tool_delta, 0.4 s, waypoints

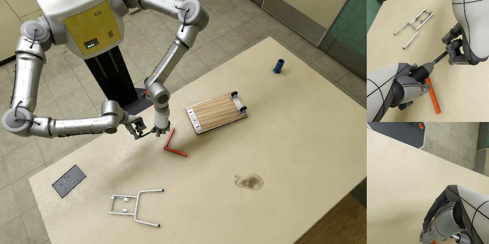R -267 1040 477, 37 72 -58, 26 52 81, 0, tips 19 44 122, 20 57 124, 7 47 74, -11 44 66. L -146 1012 541, 11 91 40, 12 -41 90, 0, tips 25 -81 121, 25 -84 103, 5 -58 90, -12 -45 81. Base. Camera 1894, -4 88 47, 100 5 0

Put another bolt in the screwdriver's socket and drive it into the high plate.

R506499500504500501500t500503499i501497498m500500500r500500501 L501501497497502499500t504485488i500505499m500501496r500499497 B500500500
